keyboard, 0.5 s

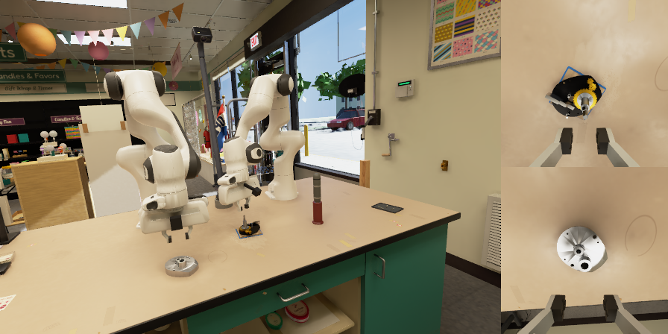R -252 345 740, 0 100 1, 95 0 30, 42. L -55 351 993, 9 99 -9, -71 0 -70, 26. Camera 1227, -1 18 98, 100 7 0

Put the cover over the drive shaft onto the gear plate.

R> f39 q2
